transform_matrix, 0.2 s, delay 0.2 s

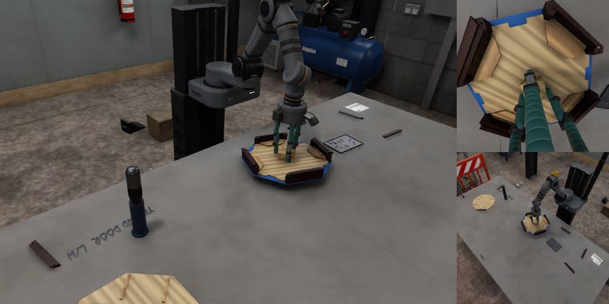R 516 -62 56, 0 0 -100, -78 63 0, 59. Base. Camera 1186 -954 715, -63 57 -52, 65 76 4
matrix: -0.631 -0.776 0.003 0.516 -0.776 0.631 -0.003 -0.062 0.001 -0.004 -1.000 0.056; gripper: 0.059
base: 0.000 0.000 0.000

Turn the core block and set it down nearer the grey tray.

matrix: -0.848 -0.529 0.000 0.488 -0.529 0.848 0.002 -0.043 -0.001 0.002 -1.000 0.053; gripper: 0.050
